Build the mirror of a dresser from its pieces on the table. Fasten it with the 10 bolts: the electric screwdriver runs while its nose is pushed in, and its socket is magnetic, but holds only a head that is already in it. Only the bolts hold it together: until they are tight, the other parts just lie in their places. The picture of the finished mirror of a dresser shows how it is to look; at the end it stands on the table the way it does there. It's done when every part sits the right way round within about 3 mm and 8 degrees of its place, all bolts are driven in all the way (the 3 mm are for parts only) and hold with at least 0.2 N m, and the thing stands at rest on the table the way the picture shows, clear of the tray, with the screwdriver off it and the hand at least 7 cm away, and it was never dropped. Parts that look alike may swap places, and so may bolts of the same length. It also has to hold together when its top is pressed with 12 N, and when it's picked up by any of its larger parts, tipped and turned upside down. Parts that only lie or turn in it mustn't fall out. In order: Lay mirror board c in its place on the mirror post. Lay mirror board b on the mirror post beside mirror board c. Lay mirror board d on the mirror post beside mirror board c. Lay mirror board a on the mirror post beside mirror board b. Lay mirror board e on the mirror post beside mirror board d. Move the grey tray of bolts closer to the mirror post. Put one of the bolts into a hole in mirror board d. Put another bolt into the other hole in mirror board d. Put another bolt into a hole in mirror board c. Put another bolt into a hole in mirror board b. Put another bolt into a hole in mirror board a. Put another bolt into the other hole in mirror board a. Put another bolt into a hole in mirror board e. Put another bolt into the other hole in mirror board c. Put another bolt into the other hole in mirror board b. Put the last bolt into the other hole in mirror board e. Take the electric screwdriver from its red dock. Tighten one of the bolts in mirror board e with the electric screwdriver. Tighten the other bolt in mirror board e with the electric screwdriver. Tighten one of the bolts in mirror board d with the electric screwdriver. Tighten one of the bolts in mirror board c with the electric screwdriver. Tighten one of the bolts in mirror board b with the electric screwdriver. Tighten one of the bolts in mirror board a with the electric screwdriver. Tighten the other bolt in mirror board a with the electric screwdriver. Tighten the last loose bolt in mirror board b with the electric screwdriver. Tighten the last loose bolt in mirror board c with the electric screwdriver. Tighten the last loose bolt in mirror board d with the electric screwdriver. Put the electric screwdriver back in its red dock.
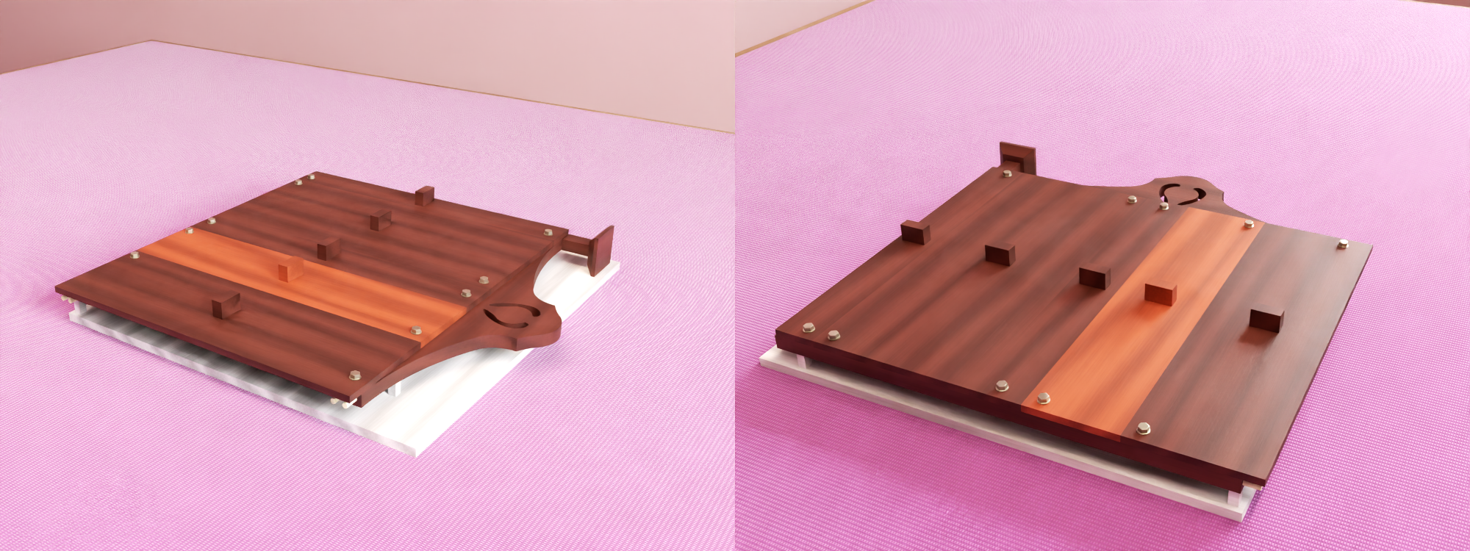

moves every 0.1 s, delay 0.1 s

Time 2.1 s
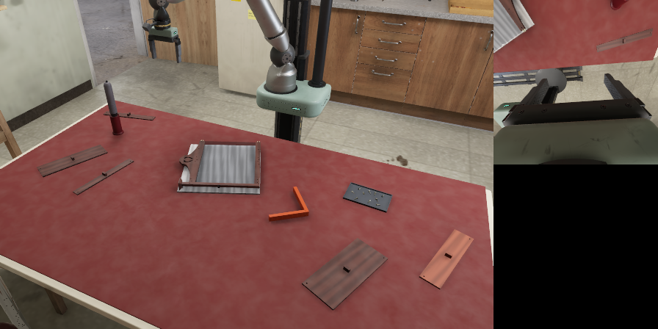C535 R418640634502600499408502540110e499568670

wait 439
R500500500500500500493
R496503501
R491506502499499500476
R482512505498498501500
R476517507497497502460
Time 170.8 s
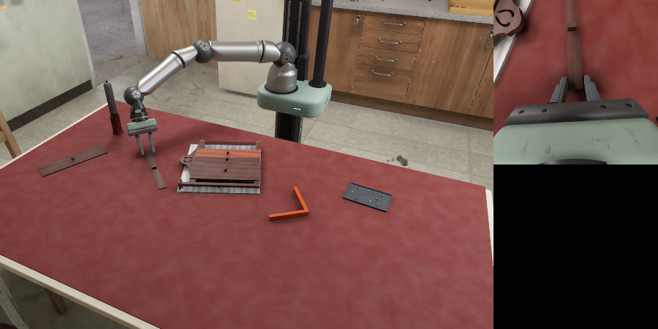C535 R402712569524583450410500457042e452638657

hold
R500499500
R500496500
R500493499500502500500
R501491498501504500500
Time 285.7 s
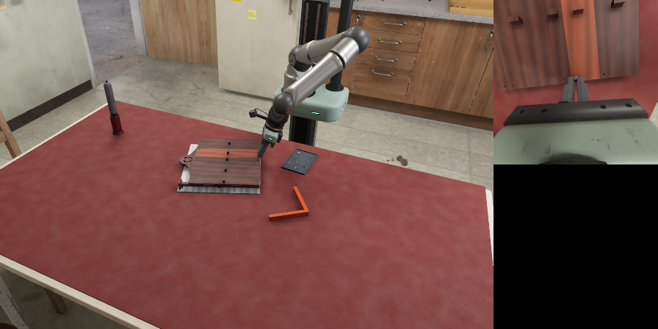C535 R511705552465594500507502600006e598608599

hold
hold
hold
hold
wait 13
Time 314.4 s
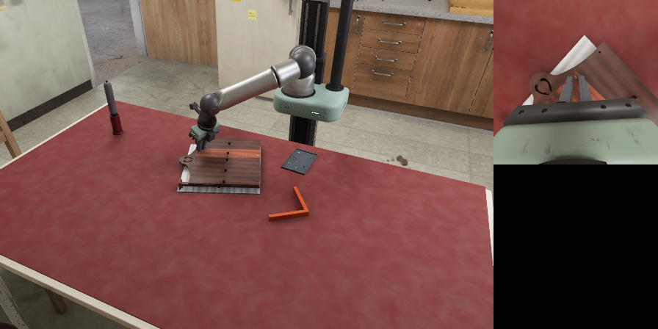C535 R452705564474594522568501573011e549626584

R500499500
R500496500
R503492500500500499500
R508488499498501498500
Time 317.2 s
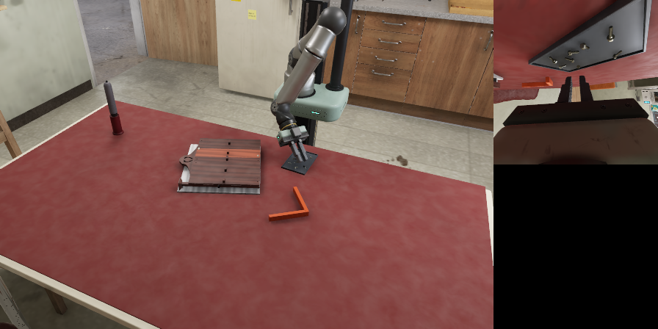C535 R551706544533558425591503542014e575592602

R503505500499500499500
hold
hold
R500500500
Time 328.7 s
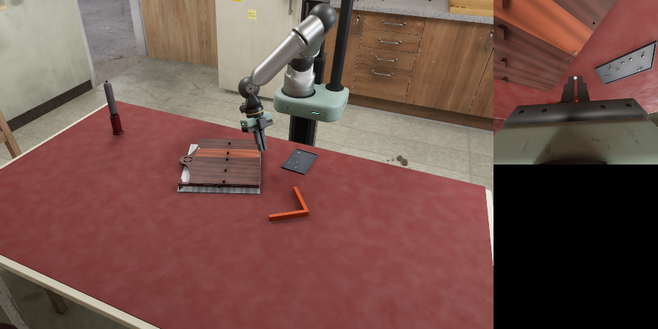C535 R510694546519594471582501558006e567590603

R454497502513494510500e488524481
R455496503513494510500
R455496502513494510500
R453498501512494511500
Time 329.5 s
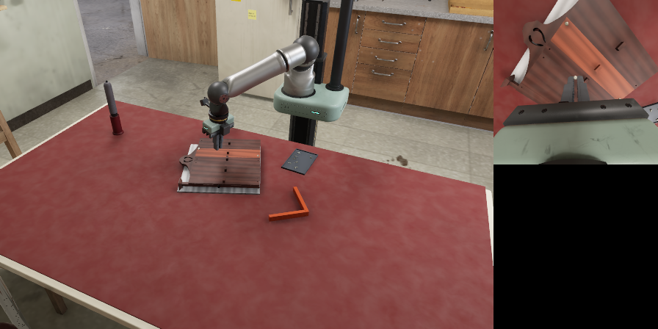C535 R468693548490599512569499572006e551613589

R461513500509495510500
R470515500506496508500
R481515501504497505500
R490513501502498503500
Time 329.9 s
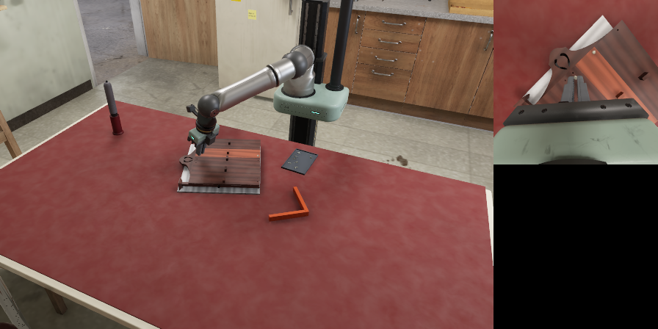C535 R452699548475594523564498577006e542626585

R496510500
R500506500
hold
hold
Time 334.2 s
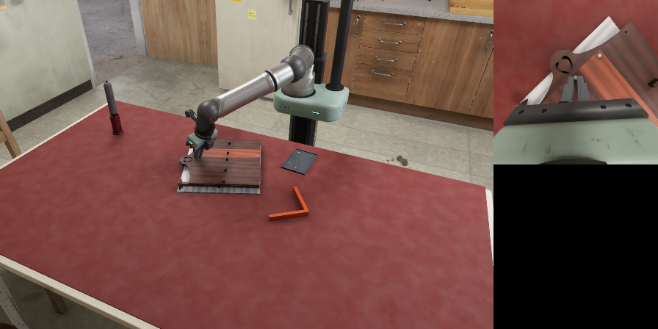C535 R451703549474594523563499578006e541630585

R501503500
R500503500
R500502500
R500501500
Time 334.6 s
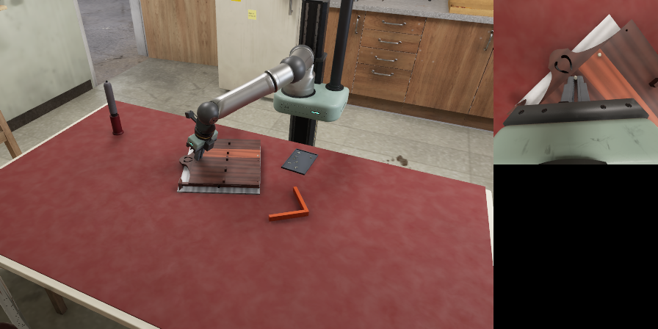C535 R451705549474594523563498578006e541630585

hold
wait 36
R500500500500500500514
R500500500500500500505
hold
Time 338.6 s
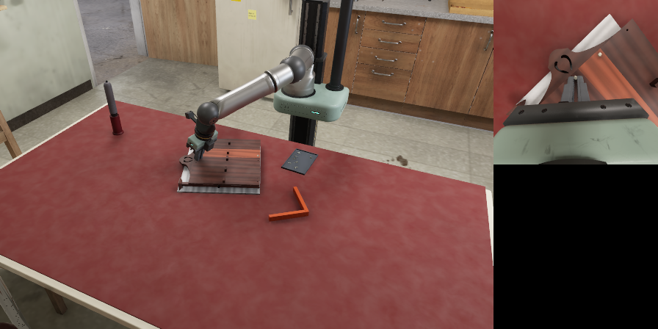C535 R451705549474594523563498578006e541630585

hold
hold
R500498500
R500495500
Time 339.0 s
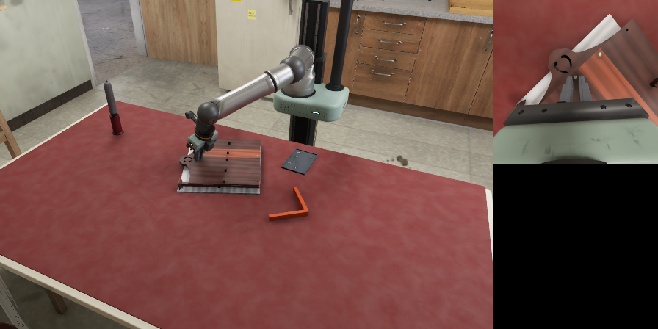C535 R451705549474594523563498578011e541630585

R503491500499500499500e505495501
R509487501498498498500
R517485502496496495500
R525486503494495492504
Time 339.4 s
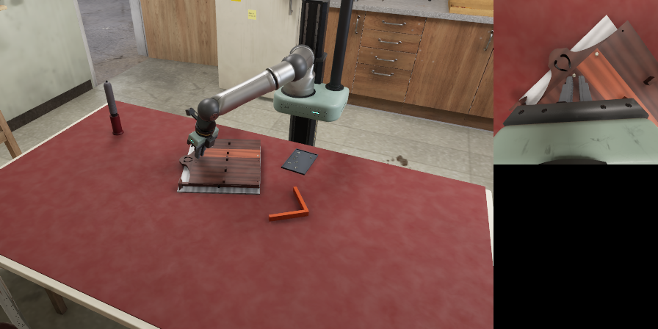C535 R453701549475595521562498578011e543627585

R531488504493493490500
R535490504492492488497
R537492504492491487500
R537494505492491487500e510472514
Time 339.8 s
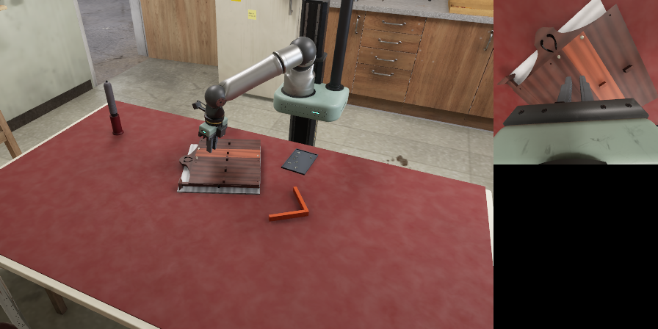C535 R466696550488599508553499585012e549612589

R538496505493491487500
R538498504494492487500
R537500504494492486500
R537502504494491485500
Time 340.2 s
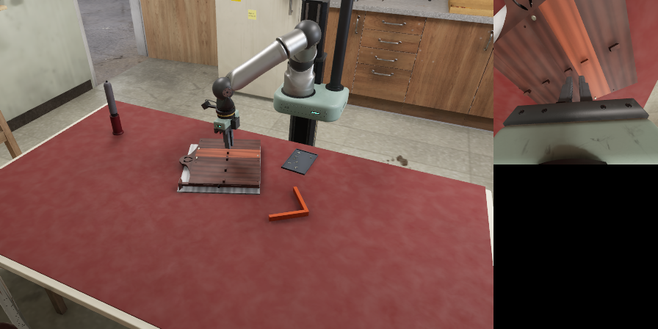C535 R484694551507600496541500591012e553601595

R536503505495491485500
R536503505495491486505
R537502505496492486500
R537501504496492485497e497497503
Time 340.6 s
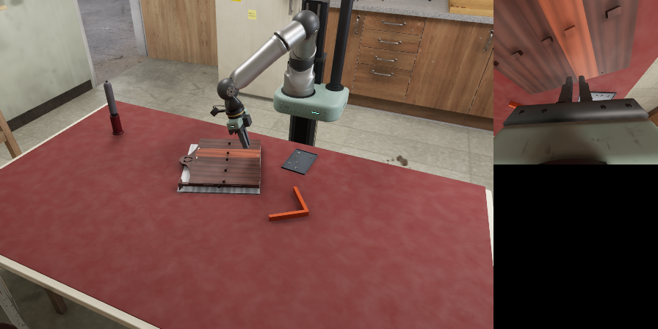C535 R501695553530595490528501596017e551594600

R536502504497491485500
R536503504498491485500
R536504504498491485500
R537507504498491485500
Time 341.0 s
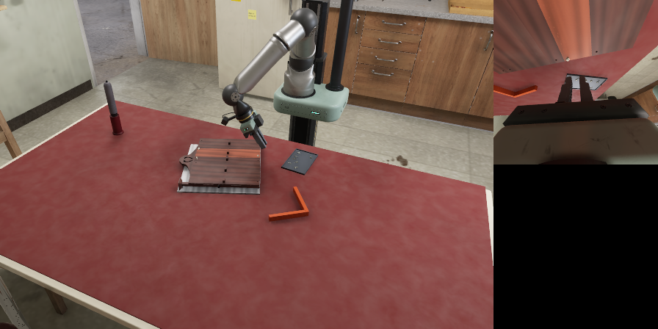C535 R518695555552585491515501599014e550593601

R537510505499491485500
R536513505499491485500
R533514503499492485500e496518488
R530514502500492486500
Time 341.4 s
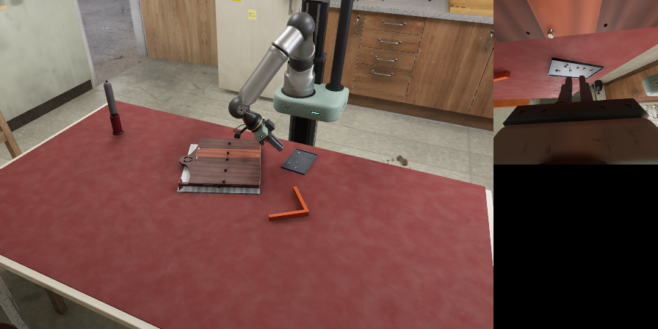C535 R535700556570571497502502600014e547597599

R525514502501493489500
R518514502501496492500
R511511501500498496500
R504508501500499498500
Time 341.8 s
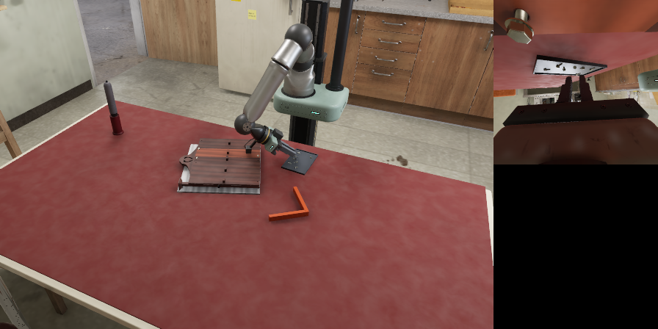C535 R546706557582558505492502600014e545605594

hold
hold
R500500500
hold
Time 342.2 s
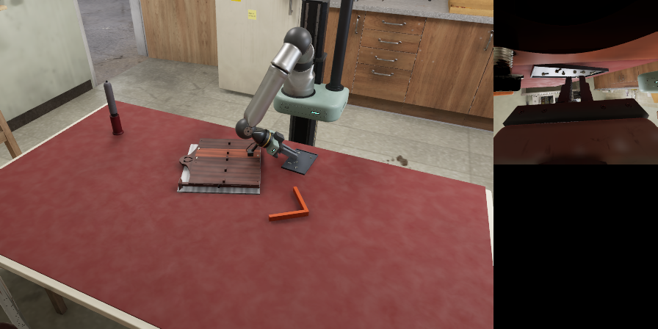C535 R547708557583556506492502600014e545607593

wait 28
R500502500500499500500
R500504500
R500505500500499500500
R500504500
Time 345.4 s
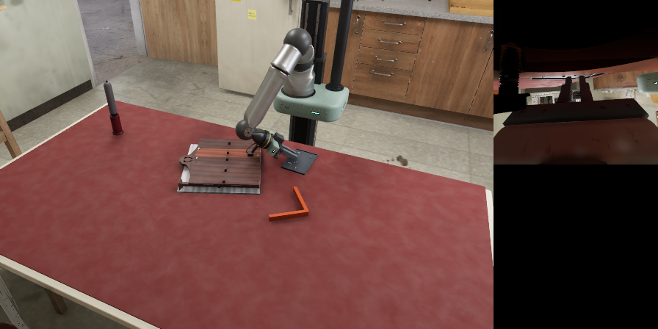C535 R547709558583556507490502600014e545608592

R500503500
R500502500
hold
hold
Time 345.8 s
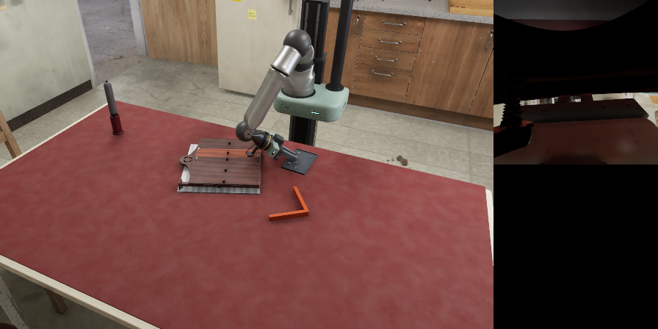C535 R547710558582556507490502599014e544609592

hold
hold
hold
hold
hold
hold
hold
hold
hold
hold
hold
hold
R500501500500500500486
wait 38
R500500500
R500498500500500502500
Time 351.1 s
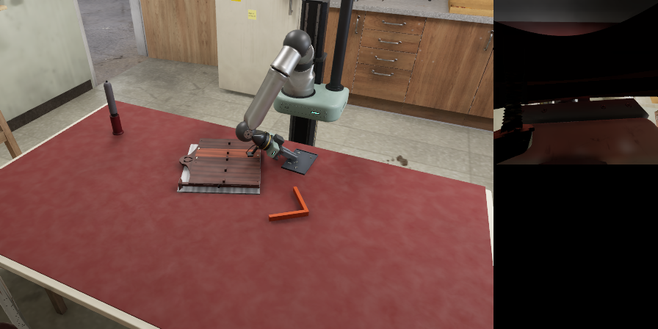C535 R547710558583556507490502599006e544609592

R499496500499500503500
R496492499499500505500
R491487498499500508500
R482483496499501512500
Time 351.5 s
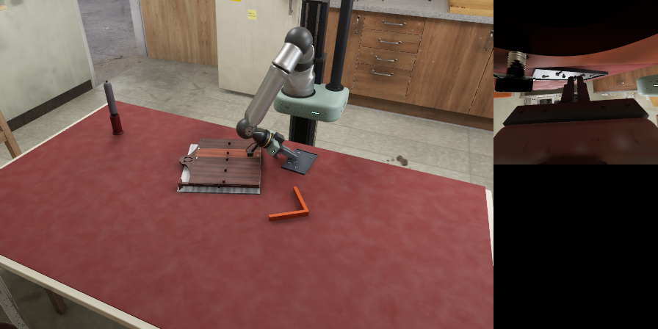C535 R546708557580560506490503599006e546606593

R472482494499503515500
R463482493499504516500e508485509
R458482493499504516500
R455484493499504517500
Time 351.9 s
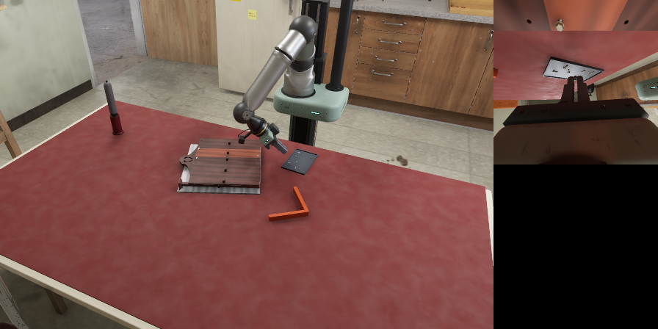C535 R534701555565576503493502600006e550598598

R453486492499505518500
R454490492500505518500
R454494492500504518500e504503497
R453496492500504518500
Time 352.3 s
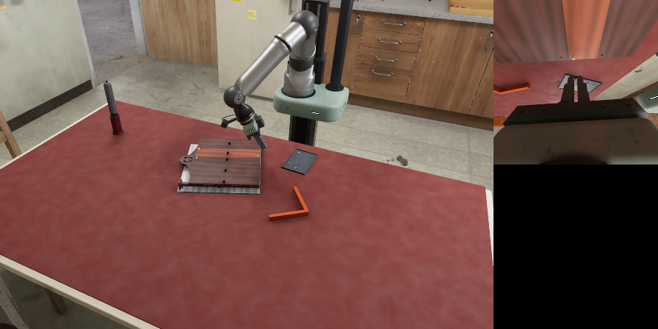C535 R513695552543590498500502600006e550595600

R453497492501505518500
R453497492501505518500
R453497492501505518500
R452499492502505518500
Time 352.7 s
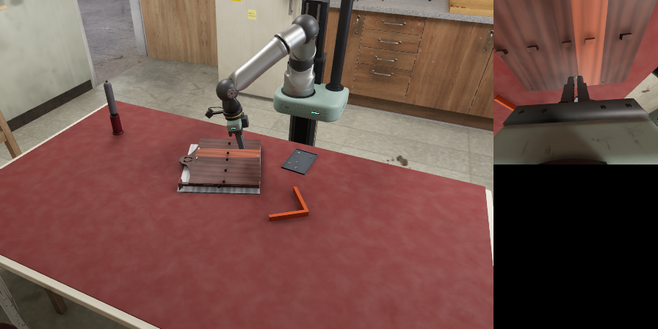C535 R492693549517599498506501600006e551598597

R452501491502504518500e499522486
R452505490502504518500
R452509491502504518500
R456512493502504517500
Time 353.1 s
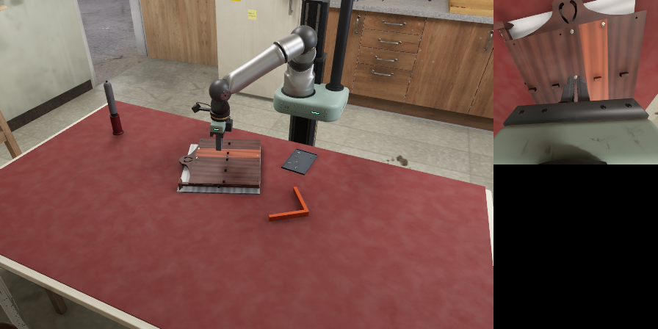C535 R470693545490599501513500599006e549607592

R464515494502504514500
R474516496502503510500
R483517498501501506500
R493513499501500503500
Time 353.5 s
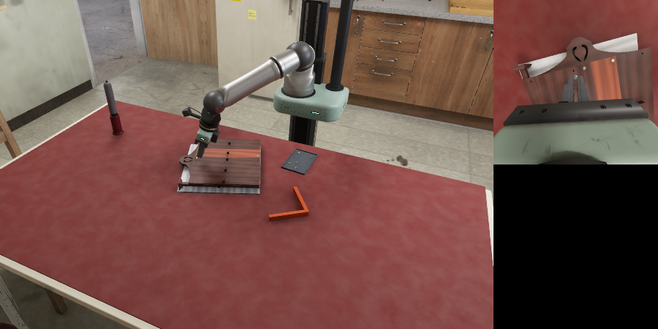C535 R454699543470595506519500598006e546619587

R499509499
hold
R500501500
R500501500
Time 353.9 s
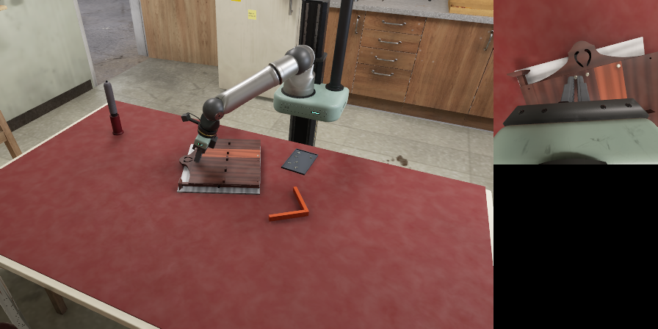C535 R452703542467594507519499598006e545623586

hold
hold
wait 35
R500501499499500500500
R500503499
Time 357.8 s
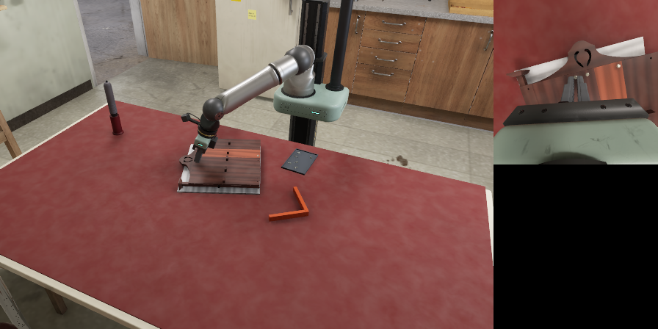C535 R452703542467594507519499598006e545623586

R500503500
R500502500
R500502500
R500503500
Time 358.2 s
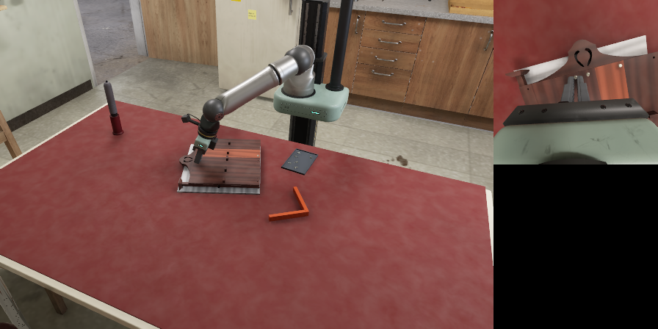C535 R452704542467594506519500598006e545623586

hold
hold
hold
hold
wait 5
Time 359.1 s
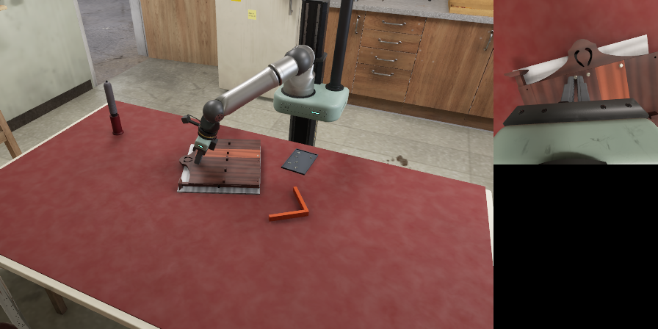C535 R452705542467594506519500598006e545623586

hold
hold
hold
hold
hold
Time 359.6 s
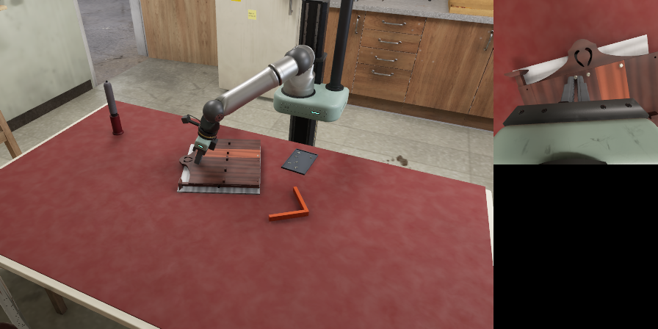C535 R452705542467594506519500598006e545623586

hold
hold
hold
hold
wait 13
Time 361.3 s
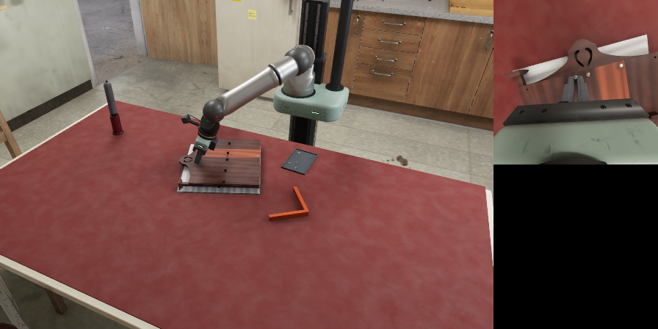C535 R452705542467594506519500598006e545623586

hold
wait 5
R500500500500500500514
R500500500500500500505
hold
